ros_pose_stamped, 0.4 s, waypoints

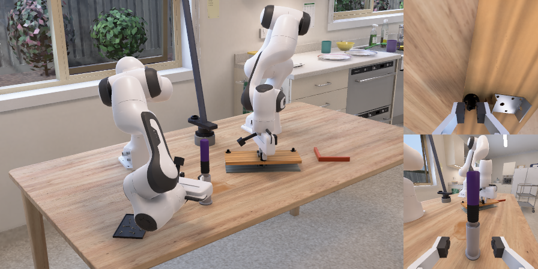R 554 -464 136, -46 88 10, 89 47 -1, 58. L 439 -27 74, 0 1 -100, -90 45 0, 16. Camera 1762 -1279 768, -77 55 -31, 59 81 -2
right_pose: {position: {x: 0.5544, y: -0.4644, z: 0.1363}, orientation: {x: -0.348, y: -0.572, z: -0.383, w: 0.637}}
right_gripper: {position: 0.0584}
left_pose: {position: {x: 0.4389, y: -0.0267, z: 0.0741}, orientation: {x: -0.527, y: 0.850, z: 0.003, w: 0.001}}
left_gripper: {position: 0.0161}

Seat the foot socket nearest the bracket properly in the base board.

left_pose: {position: {x: 0.4389, y: -0.0268, z: 0.0711}, orientation: {x: -0.526, y: 0.851, z: 0.002, w: 0.001}}
